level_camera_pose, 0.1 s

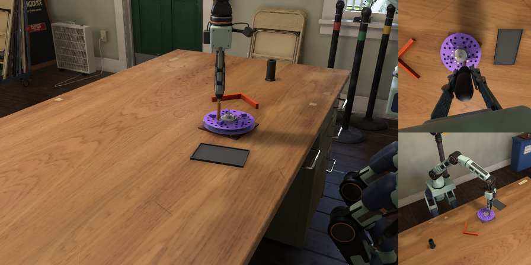R 65 363 1126, 0 100 0, -4 0 -100, 32. Base. Camera 509, 0 42 91, 100 -1 0
R516591531500600500496500400032 B500500500

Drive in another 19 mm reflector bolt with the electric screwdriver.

R516591532500600500496500400000
